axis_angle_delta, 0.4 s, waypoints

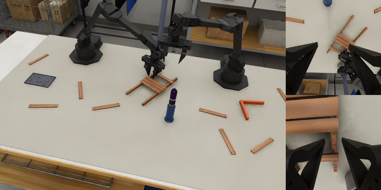R 174 -5 20, 0 -1 -100, -50 -86 1, 36. L 334 107 259, 0 -1 -100, -1 -100 1, 66. Camera 1261 138 887, -72 -12 -69, -21 98 4

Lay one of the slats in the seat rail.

right position: 1.2 -0.7 2.8; rotation: 0.10 -0.03 -0.99 1.4; gripper: 3.6
left rotation: 0.98 0.19 -0.05 0.1
